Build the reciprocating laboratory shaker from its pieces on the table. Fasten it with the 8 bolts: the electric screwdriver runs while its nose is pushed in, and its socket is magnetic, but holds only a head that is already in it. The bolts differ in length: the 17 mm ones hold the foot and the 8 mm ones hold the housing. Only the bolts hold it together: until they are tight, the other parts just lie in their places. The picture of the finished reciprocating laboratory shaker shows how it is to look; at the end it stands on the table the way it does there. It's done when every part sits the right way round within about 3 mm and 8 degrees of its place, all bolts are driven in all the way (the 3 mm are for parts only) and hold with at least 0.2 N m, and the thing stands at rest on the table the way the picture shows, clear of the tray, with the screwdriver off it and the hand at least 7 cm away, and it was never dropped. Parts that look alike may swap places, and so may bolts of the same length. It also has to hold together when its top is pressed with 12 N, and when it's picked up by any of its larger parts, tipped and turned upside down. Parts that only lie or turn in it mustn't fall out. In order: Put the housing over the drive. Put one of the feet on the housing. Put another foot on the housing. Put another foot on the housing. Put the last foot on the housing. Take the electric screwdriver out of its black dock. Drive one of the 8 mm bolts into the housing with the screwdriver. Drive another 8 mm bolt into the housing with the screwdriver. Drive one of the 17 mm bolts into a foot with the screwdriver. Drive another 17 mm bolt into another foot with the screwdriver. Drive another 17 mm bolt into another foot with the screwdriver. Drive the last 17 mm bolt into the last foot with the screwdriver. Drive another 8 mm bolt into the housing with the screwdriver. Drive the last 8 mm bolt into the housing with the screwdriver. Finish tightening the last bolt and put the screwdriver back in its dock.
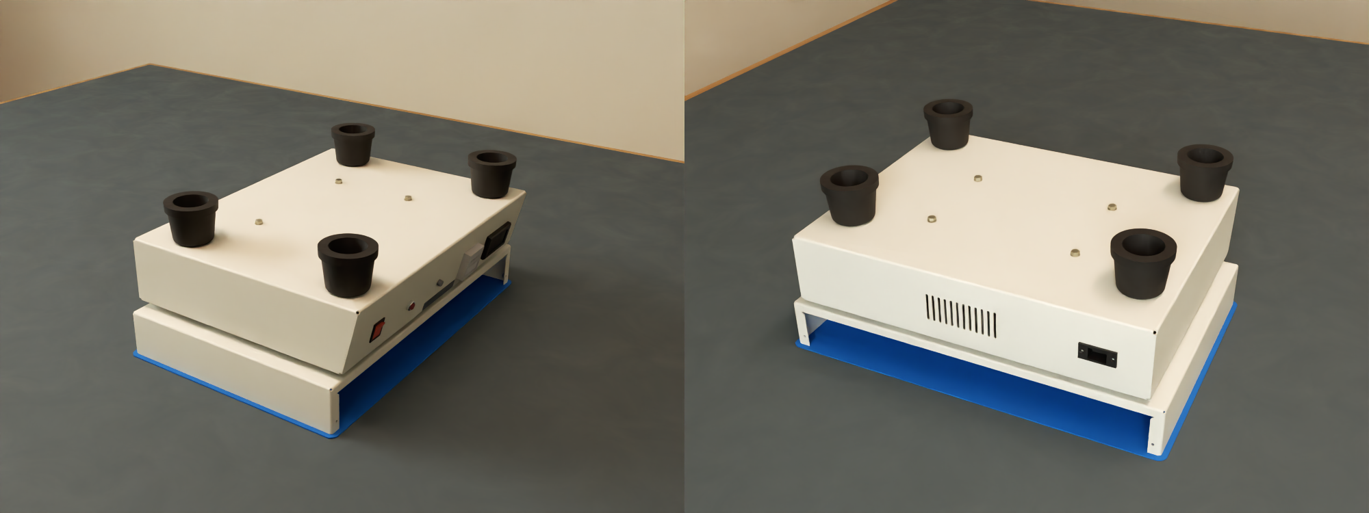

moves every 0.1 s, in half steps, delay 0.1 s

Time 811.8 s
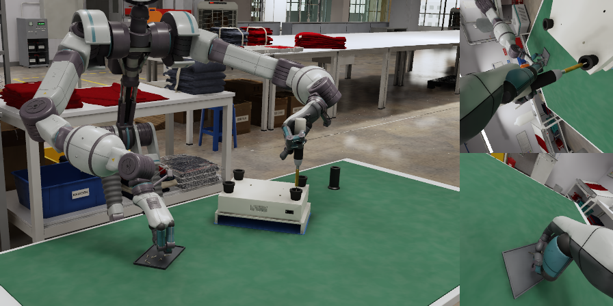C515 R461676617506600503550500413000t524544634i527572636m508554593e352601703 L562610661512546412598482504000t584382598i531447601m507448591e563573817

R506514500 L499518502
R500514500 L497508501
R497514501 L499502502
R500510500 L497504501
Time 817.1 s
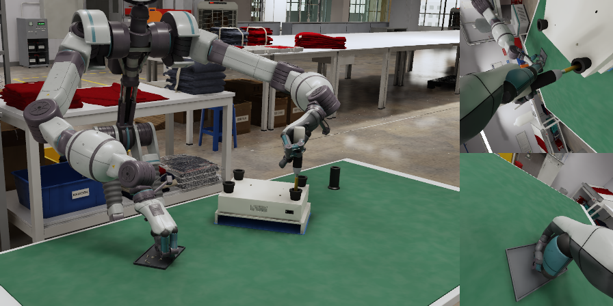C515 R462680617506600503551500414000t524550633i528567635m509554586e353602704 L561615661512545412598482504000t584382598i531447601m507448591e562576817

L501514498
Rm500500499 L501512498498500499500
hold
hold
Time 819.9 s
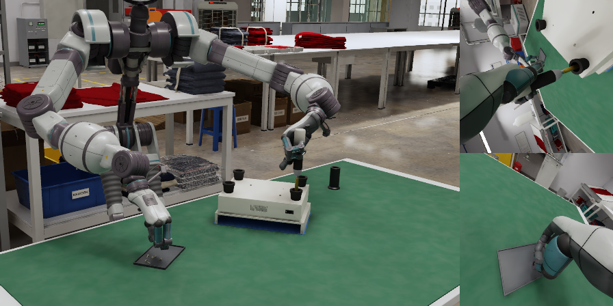C515 R457672615506600503551500414000t524550633i528567635m509555585e349598702 L562617661512546412598482504000t584382598i531447601m507448591e562577816

L499510497
hold
hold
hold
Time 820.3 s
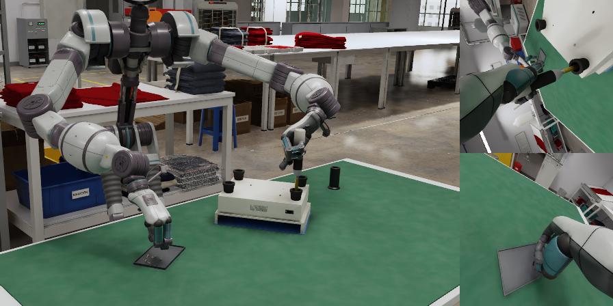C515 R457672615506600503551500414000t524550633i528567635m509555585e349598702 L562617660512546412598482504000t584382598i531447601m507448591e562577816

hold
hold
hold
L500508500
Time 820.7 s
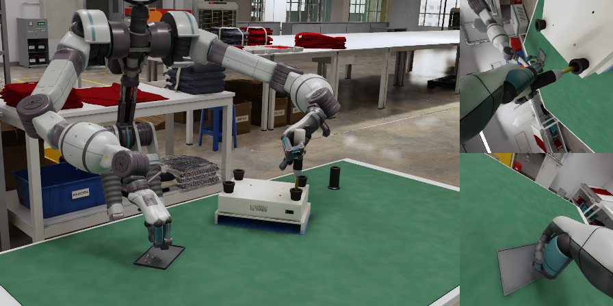C515 R457672615506600503551500414000t524550633i528567635m509555585e349598702 L562617660512546412598482504000t584382598i531447601m507448591e562577816

hold
hold
L499510497
Ri500498499
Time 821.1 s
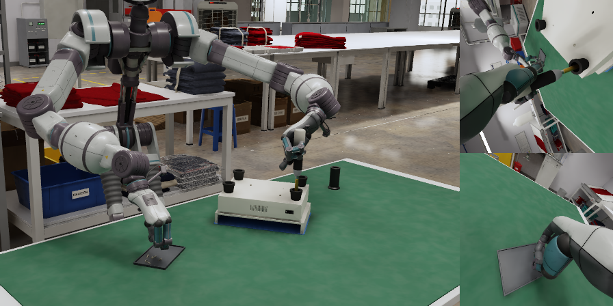C515 R457672615506600503551500414000t524550633i528567635m509555585e349598702 L562617661512546412598482504000t584382598i531447601m507448591e562577816

hold
L500510500
hold
hold
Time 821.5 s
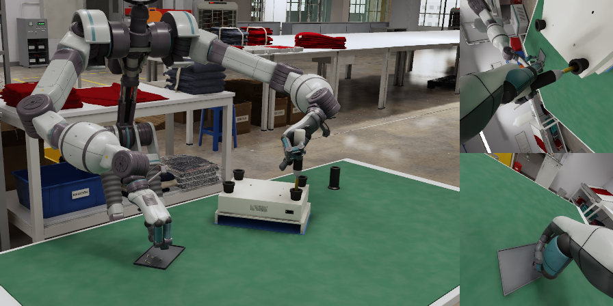C515 R457672615506600503551500414000t524550633i528566635m509555585e349598702 L562617661512546412598481504000t584382598i531447601m507448591e562577816

hold
L499508497
hold
L499510497
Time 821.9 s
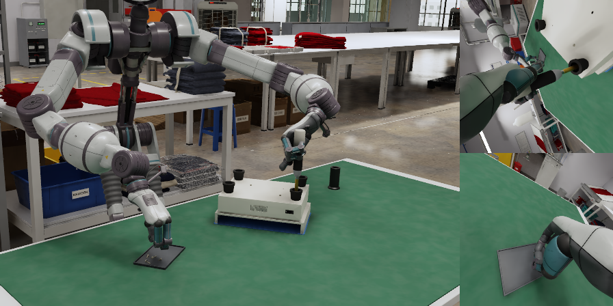C515 R457672615506600503551500414000t524550633i528566635m509555585e349598702 L562617661512546412598482504000t584382598i531447601m507448591e562577816

hold
hold
hold
hold
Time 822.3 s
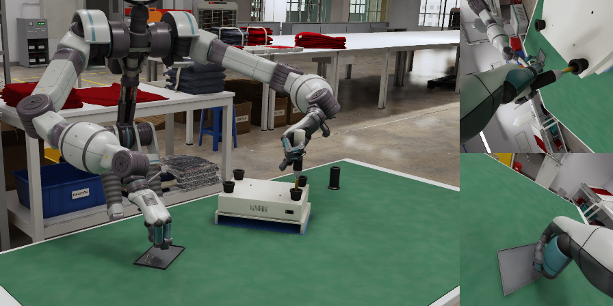C515 R457672615506600503551500414000t524550633i528566635m509555585e349598702 L562618661512546412598481504000t584382598i531447601m507448591e562577816

hold
hold
hold
hold
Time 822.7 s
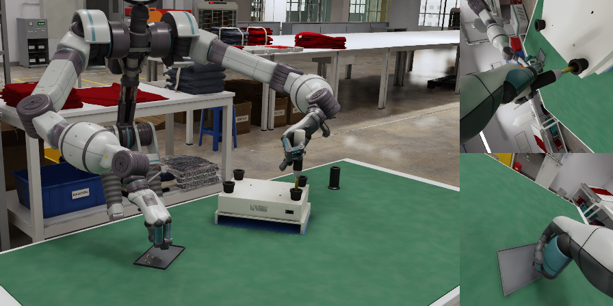C515 R457672615506600503551500414000t524550633i528566635m509555585e349598702 L562618661512546412598481504000t584382598i531447601m507448591e562577816

hold
hold
hold
hold
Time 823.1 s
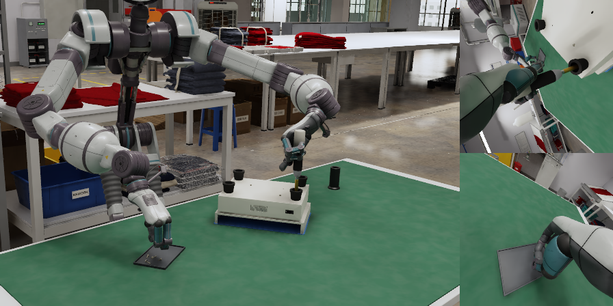C515 R457672615506600503551500414000t524550633i528566635m509555585e349598702 L562618661512546412598481504000t584382598i531447601m507448591e562577816

L498506499
L498502499
L498498499
L498498499
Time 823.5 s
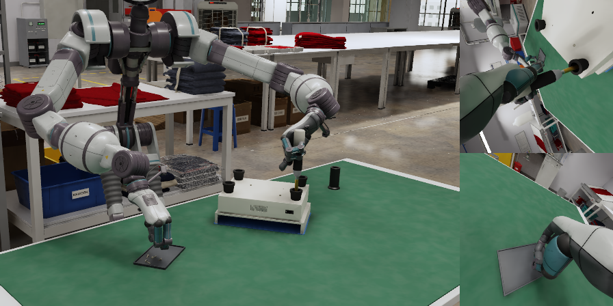C515 R457672615506600503551500414000t524550633i528566635m509555585e349598702 L561617661513545412598481504000t584382598i531448601m507448591e562577817

L498498499500500500500
Le502496501
hold
L500498500
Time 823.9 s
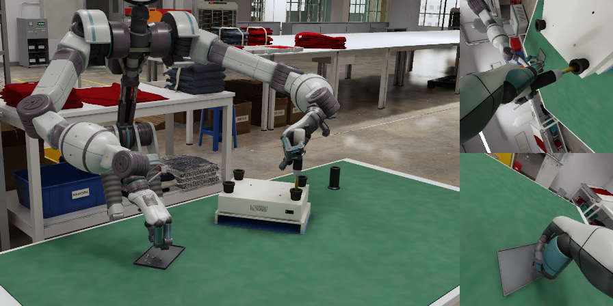C515 R458672615506600503551500414000t524550633i528566635m509555585e349598702 L561617661513546412598481504000t584382598i531448601m507448591e562576817

hold
L500498500499500502500
hold
hold
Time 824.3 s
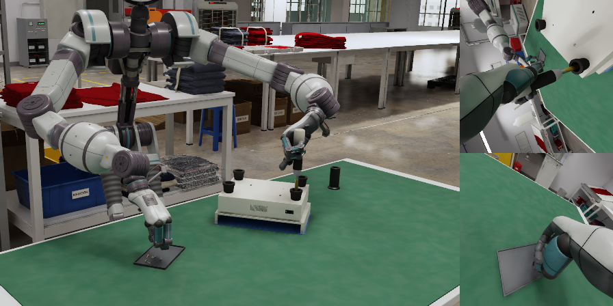C515 R458672615506600503551500414000t524550633i528566635m509555585e349598702 L561617661512545412598482504000t584382598i531448601m507448591e562577817

hold
hold
hold
hold
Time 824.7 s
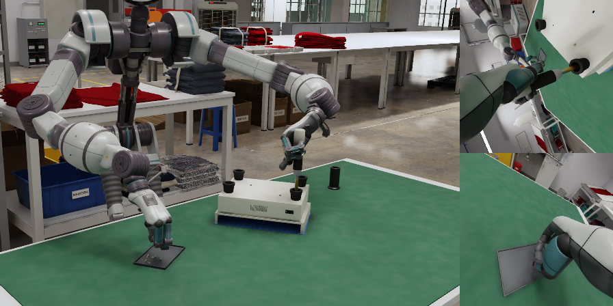C515 R458672615506600503551500414000t524550633i528566635m509555585e349598702 L561617661512545412598482504000t584382598i531448601m507448591e562577817

hold
hold
hold
hold
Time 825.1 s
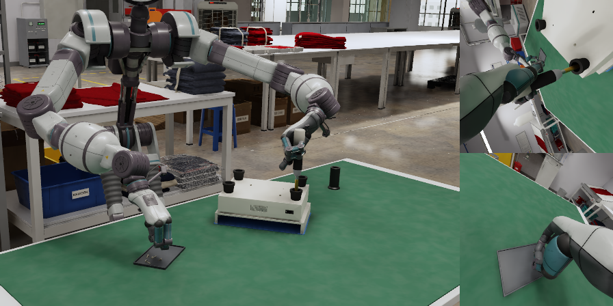C515 R458672615506600503551500414000t524550633i528566635m509555585e349598702 L561617661512545412598482504000t584382598i531448601m507448591e562577817

hold
Rt501501499
hold
hold
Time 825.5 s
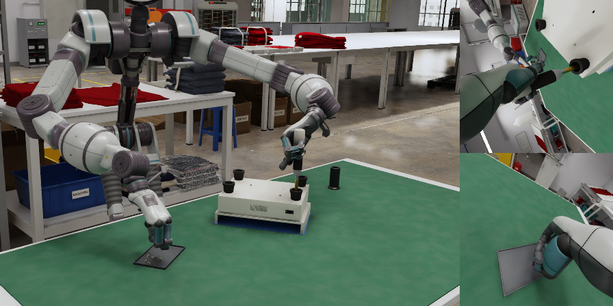C515 R458672615506600503551500414000t524550633i528566635m509555585e349598702 L561617661512545412598482504000t584382598i531448601m507448591e562577817

hold
hold
hold
hold
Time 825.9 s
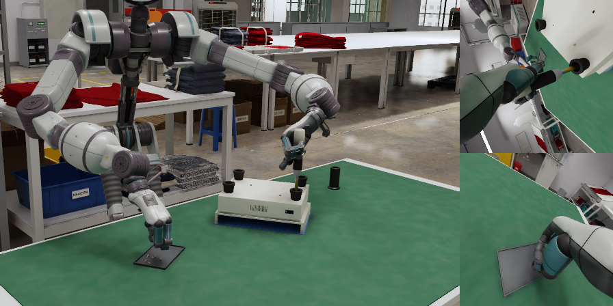C515 R458672615506600503551500414000t525550633i528566635m509555585e349598702 L561617661512545412598482504000t584382598i531448601m507448591e562577817

hold
hold
hold
hold
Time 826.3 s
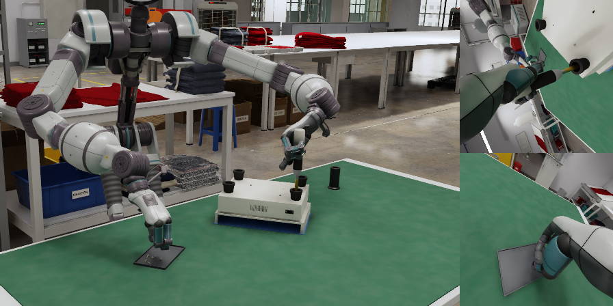C515 R458672615506600503551500414000t525550633i528566635m509555585e349598702 L561617661512545412598482504000t584382598i531448601m507448591e562577817

hold
hold
hold
hold
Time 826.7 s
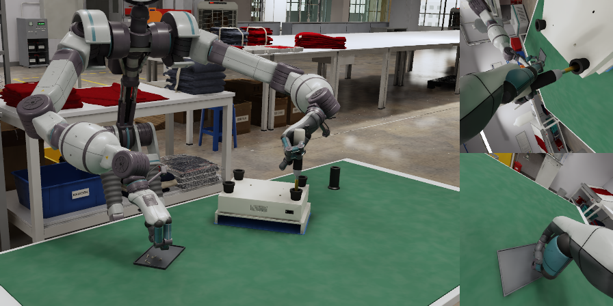C515 R458672615506600503551500414000t525550633i528566635m509555585e349598702 L561617661512545412598482504000t584382598i531448601m507448591e562577817

hold
L498500499501500498500
hold
L499502497
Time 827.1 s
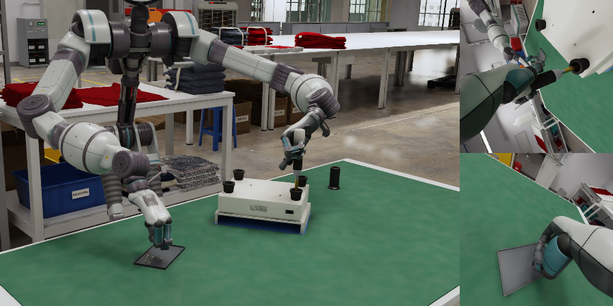C515 R458672615506600503551500414000t525550633i528566635m509555585e349598702 L561617660513545412598481504000t584382598i531448601m507448591e562576817

L501506498498500499500
Rt499501500 L501510498
L501510498
hold
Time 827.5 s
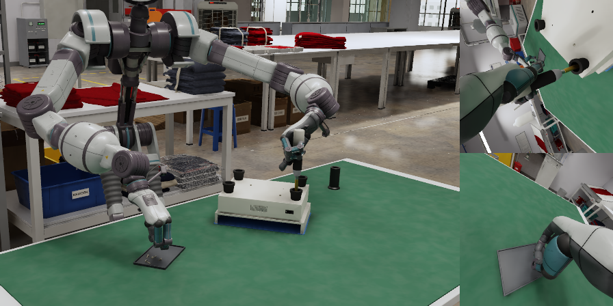C515 R457672615506600503551500414000t524550633i528566635m509555585e349598702 L561617660513545412598480504000t584382598i531448601m507448591e562577816

L501508498
L499508497
hold
hold
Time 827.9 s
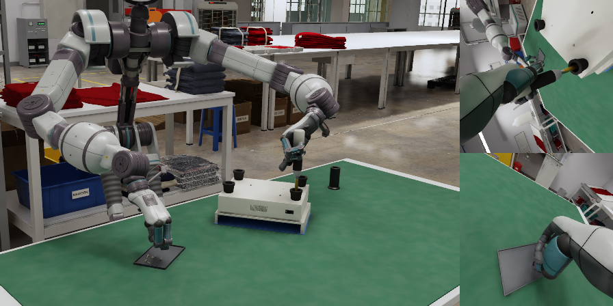C515 R457672615506600503551500414000t524550633i528566635m509555585e349598702 L561618660513546412598480504000t584382598i531448601m507448591e562577816

L500508500
hold
hold
L501504498i501501493
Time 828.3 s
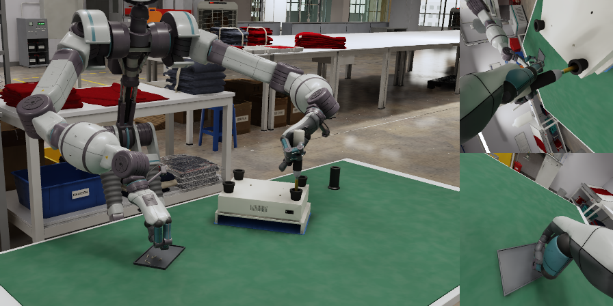C515 R457672615506600503551500414000t524550633i528566635m509555585e349598702 L561618660513546412598480504000t584382598i531448601m507448591e562577816

L501500498
L500498500
L500498500498500499500
L500498500
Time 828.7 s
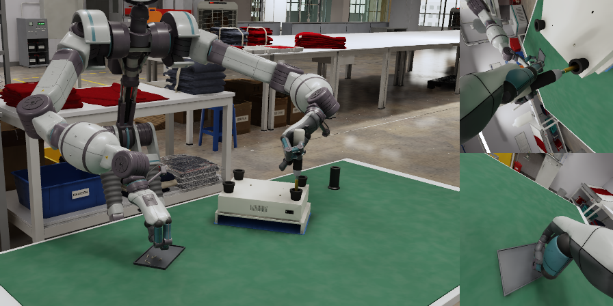C515 R457672615506600503551500414000t524550633i528566635m509555585e349598702 L561617660513546412598480504000t584382598i531448601m507448591e562577816

Le501496503
hold
hold
hold
